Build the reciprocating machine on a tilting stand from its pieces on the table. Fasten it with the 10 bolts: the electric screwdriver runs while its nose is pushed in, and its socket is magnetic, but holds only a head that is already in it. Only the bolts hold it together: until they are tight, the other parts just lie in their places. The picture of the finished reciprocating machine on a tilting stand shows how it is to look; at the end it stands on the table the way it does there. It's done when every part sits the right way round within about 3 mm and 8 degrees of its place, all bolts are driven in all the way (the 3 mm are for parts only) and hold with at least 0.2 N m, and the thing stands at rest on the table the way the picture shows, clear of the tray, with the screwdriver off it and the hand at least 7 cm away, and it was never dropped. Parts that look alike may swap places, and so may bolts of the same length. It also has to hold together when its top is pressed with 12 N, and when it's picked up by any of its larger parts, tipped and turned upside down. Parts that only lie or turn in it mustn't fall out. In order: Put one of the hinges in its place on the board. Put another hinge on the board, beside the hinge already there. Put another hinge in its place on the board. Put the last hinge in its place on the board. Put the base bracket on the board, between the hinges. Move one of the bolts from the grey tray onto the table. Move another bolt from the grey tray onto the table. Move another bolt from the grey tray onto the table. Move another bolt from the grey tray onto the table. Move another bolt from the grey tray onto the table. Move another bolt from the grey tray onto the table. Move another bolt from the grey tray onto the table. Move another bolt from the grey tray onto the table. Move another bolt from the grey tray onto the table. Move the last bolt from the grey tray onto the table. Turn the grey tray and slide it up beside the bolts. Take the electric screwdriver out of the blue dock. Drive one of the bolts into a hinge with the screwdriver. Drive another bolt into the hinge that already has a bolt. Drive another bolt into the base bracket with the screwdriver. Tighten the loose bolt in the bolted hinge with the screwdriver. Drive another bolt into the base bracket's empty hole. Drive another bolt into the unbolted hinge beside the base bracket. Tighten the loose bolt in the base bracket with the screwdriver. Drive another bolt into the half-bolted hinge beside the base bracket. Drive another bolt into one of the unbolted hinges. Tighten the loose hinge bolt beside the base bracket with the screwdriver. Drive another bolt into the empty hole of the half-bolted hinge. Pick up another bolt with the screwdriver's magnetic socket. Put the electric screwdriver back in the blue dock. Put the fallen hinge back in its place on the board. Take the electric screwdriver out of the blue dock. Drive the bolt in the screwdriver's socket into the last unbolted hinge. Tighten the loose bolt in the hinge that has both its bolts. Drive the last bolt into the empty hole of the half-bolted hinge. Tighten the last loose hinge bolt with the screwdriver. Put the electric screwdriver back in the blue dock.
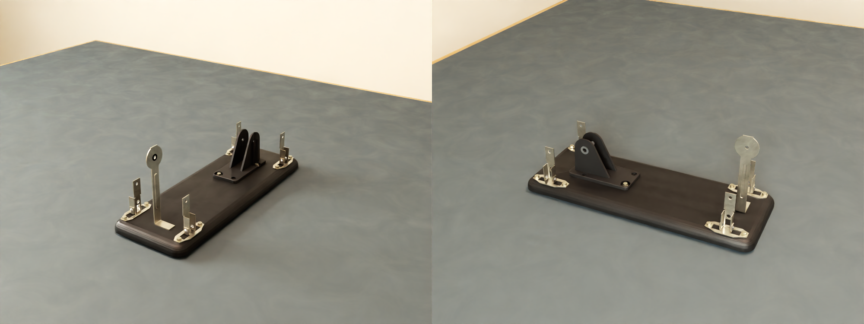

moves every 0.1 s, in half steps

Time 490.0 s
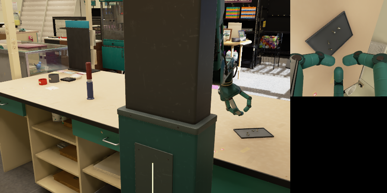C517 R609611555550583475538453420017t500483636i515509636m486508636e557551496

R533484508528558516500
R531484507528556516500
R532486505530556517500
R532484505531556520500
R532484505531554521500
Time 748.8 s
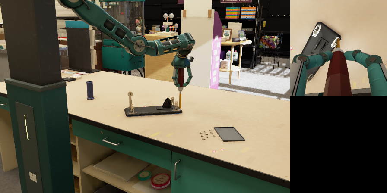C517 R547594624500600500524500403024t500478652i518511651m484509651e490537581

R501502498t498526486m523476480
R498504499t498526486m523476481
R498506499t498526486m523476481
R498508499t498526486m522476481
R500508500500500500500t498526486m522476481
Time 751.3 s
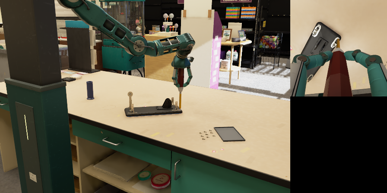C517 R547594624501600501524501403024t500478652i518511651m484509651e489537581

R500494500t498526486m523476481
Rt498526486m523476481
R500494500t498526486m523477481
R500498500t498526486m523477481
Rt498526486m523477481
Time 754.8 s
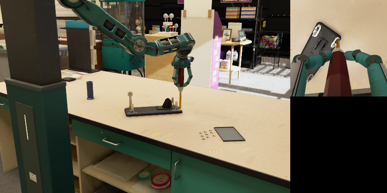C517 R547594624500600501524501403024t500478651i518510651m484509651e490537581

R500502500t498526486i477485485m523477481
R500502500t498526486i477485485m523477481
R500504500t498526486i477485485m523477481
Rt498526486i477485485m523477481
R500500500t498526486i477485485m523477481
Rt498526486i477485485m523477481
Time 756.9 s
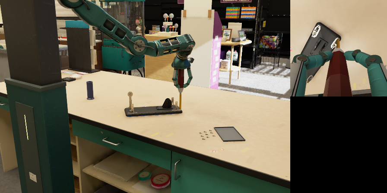C517 R547595624500600501524501403024t500478651i518510651m484509651e490537581

R500506500t498526486i477485485m523477481
Rt498526486i478485485m522477482
Rt498526486i478485486m522477482
Rt498526485i478485485m523477481
R498506499t498526485i478485485m523477481
Rt498526486i478485486m522477482
Rt498526486i478485485m522477482
Rt498526486i478485486m522477482
Rt498526486i478485486m523477482
Rt498526486i478485486m522477482
Rt498526486i478485486m522477482
Rt498526486i478485486m522477482
Rt498526486i478485486m523477482
R498508499t498526486i478485486m522477482
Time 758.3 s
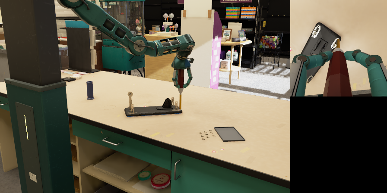C517 R547595624501600501524501403024t500478651i518511651m484509651e490537581

R498510499t498526486i478485486m522477482
R498510499t498526486i478485486m522477482
Rt498526486i478485486m522477482
Rt498526486i478485486m522477482
Rt498526486i478484486m522477482
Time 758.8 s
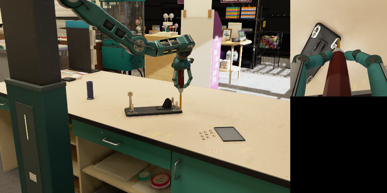C517 R547596624501600501524501403024t500478651i518511651m484509651e490537581

Rt498526486i478485486m522477482
R497508501t498526486i478484485m522477482
Rt498526485i478484485m522477482
Rt498526485i478484485m522477482
R498508499t498526486i478484486m522477483
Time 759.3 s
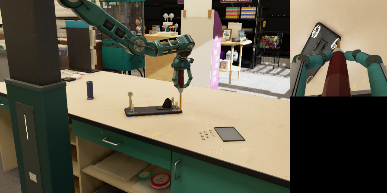C517 R547596624501600501524500403024t500478651i518510651m484509651e490537581

Rt498526486i478484486m522477483
R499508497t498526486i478484486m522477483
Rt498526486i478484486m522477483
R500508500t498526485i478484485m522477482
Rt498526485i478484485m522477482
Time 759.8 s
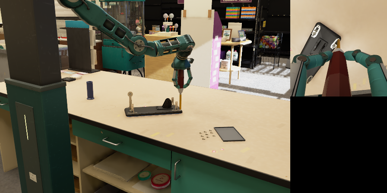C517 R547596624501600501524501403024t500478651i518510651m484509651e490537581

Rt498526486i478484486m522477483
Rt498526486i478484486m521477483
R500504500t498526486i478484486m522477483
R500502500t498526486i478484486m522477482
R500502500t498526485i478484485m522477482
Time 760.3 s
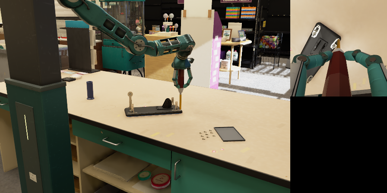C517 R547595624500600501524501403024t500478652i518510651m484509651e490536581

Rt498526486i478484486m522477482
R498504499t498526486i478484486m522477482
Rt498526486i478484486m522477482
Rt498526486i478484486m522477482
Rt498526485i478484485m522477482
Rt498526485i478484485m522477482
Rt498526485i478484485m522477482
Rt498526485i478484485m522477482
Rt498526485i478484485m522477482
Rt498526485i478484485m522477482
Rt498526485i478484485m522477482
Rt498526485i478484485m522477482
Rt498526485i478484485m522477482
Rt498526485i478484485m522477482
Rt498526485i478484485m522477482
Rt498526485i478484485m522477482
Rt498526485i478484485m522477482
Rt498526485i478484485m522477482
Rt498526485i478484485m522477482
Rt498526485i478484485m522477482
Rt498526485i478484485m522477482
Rt498526485i478484485m522477482
Rt498526485i478484485m522477482
Rt498526485i478484485m522477482
Rt498526485i479484485m522477482
Rt498526485i479484485m522477482
Rt498526485i479483485m522477482
Rt498526485i479483485m522477482
Rt498526486i479483486m522477483
Rt498526486i479483486m522477483
Rt498526485i479483485m522477482
Rt498526485i479483485m522477482
Rt498526485i479483485m522477482
Rt498526486i479483486m522477483
Rt498526486i479483486m522477483
Rt498526485i479483485m522477482
R500502500t498526485i479483485m522477482
R498498499t498526486i479483486m522477483
R497496501t498526486i479483486m522477483
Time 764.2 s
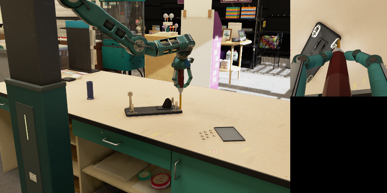C517 R547595624500600501524501403024t500478652i518511651m484509651e490537581

R499494502t498526485i479483485m522477482
Rt498526485i479483486m522477482
Rt498526485i479483486m522477482
R501498498t498526485i479483486m522477482
R501500498t498526485i479483486m522477482
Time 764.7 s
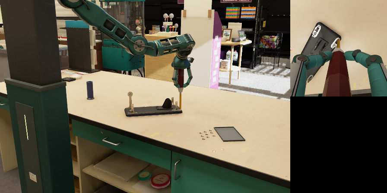C517 R547595624500600501524501403024t500478651i518511651m484509651e490537581

R500504500t498526485i479483486m522477482
R500504500t498526485i479483486m522477482
R498506499t498526485i479483486m522477482
R498508499t498526485i479483486m522477482
R498510499t498526485i479483486m522477482
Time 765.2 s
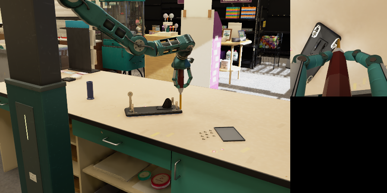C517 R547595624501600501524501403024t500478651i518511651m484509651e490537581

R500510500t498526485i479483486m522477482
Rt498526485i479483486m522477482
R500508500t498526485i479483486m522477482
R499508502t498526485i479483486m522477482
Rt498526485i479483486m522477482
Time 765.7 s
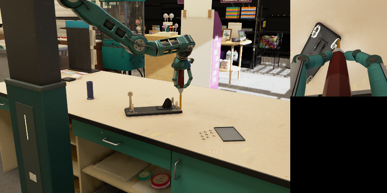C517 R547596624501600501524501403024t500478651i518511651m484509651e490536581

Rt498526485i479483486m522477482
R497508501t498526485i479483486m522477482
R496508501t498526485i479483486m522477482
Rt498526485i479483486m522477482
R496508499t498526485i479483486m522477482
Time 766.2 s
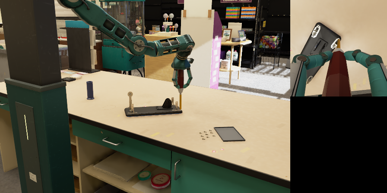C517 R547596624501600501524500403024t500478651i518511651m484509651e490537581

R499508497t498526485i479483486m522477482
Rt498526485i479483486m522477482
R501508498t498526485i479483486m522477482
R502508501t498526485i479483486m522477482
Rt498526485i479483486m521477482
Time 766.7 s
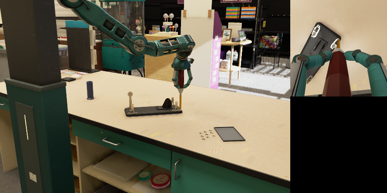C517 R547596624500600501524501403024t500478651i518511651m484509651e490537581

Rt498526485i479483486m522477482
Rt498526485i479483486m522477482
R497506501t498526486i479483486m521477483
R497504501t498526486i479483486m521477483
R497504501t498526486i479483486m521477483
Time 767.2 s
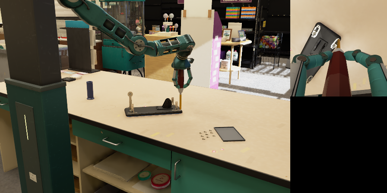C517 R547595624501600501524501403024t500478651i518511651m484509651e490537581

R499502502t498526485i479482486m521477482
R500502500t498526485i479482486m521477482
Rt498526486i480482486m521477483
Rt498526486i480482486m521478483
Rt498526486i480482486m521478483
Rt498526485i480482486m521478483
Rt498526485i480482486m521478483
Rt498526485i480482486m521478483
Rt498526486i480482486m521478483
Rt498526486i480482486m521478483
Rt498526485i480482486m521478483
Rt498526485i480482486m521478483
Rt498526485i480482486m521478483
Rt498526485i480482486m521478483
Rt498526485i480482486m521478483
Rt498526485i480482486m521478483
Rt498526485i480482486m521478483
Rt498526485i480482486m521478483
Rt498526485i480482486m521478483
Rt498526485i480482486m521478483
Rt498526485i480482486m521478483
Rt498526485i480482486m521478483
Rt498526485i480482486m521478483
Rt498526485i480482486m521478483
Rt498526485i480482486m521478483
Rt498526485i480482486m521478483
Rt498526485i480482486m521478483
Rt498526485i480482486m521478483
Rt498526485i480482486m521478483
Rt498526485i480482486m521478483
Rt498526485i480482486m521478483
Rt498526485i480482486m521478483
Rt498526485i480482486m521478483
Rt498526485i480482486m521478483
Rt498526485i480482486m521478483
Rt498526485i480481486m521478483
Rt498526485i480481486m521478483
Rt498526485i480481486m521478483
Rt498526485i480481486m521478483
R498500499t498526485i480481486m521478483
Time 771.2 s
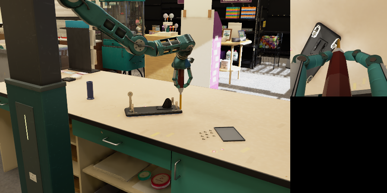C517 R547595624501600501524501403024t500478651i518511651m484509651e490537581

R498496499t498526485i480481486m521478483
R500494500t498527485i480481486m521478483
R500494500t498527485i480481486m521478483
Rt498527485i480481486m521478483
Rt498527485i480481486m521478483
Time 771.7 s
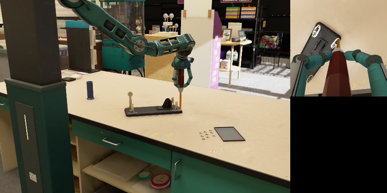C517 R547595624500600501524501403024t500478651i518511651m484509651e490537581

R500500500t498527485i480481486m521478483
R499502502t498527485i480481486m521478483
R500504500t498527485i481481486m521478483
R500506500t498526485i481481486m521478483
Rt498526485i481481486m521478483
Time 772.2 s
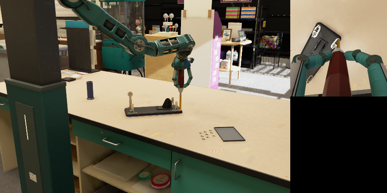C517 R547595624500600501524501403024t500478651i518511651m484509651e490537581

R498508499t498526485i481481486m521478483
R500510500t498527485i481481486m521478483
R500510500t498527485i481481486m521478483
R502508501t498526485i481481486m521478483
R501508503t498526485i481481486m521478483
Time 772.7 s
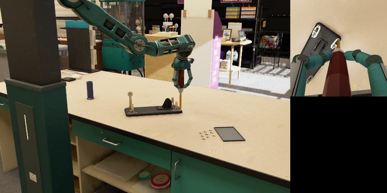C517 R547596624500600501524501403024t500478651i518511651m484509651e490536581

R499508504t498526485i481481486m521478483
R496508505t498526485i481481486m521478483
R493508502t498526485i481481486m521478483
R492508497t498526485i481481486m521478483
R495508496t498526485i481481486m521478483
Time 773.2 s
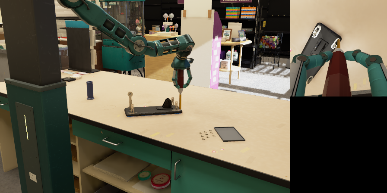C517 R547596624501600501524501403024t500478651i518511651m484509651e489537581

R498508493t498526485i481481486m521478483
R500508494t498527485i481481486m521478483
R502508494t498527485i481481486m521478483
R503506497t498527485i481481486m521478483
R504506499t498527485i481481486m521478483
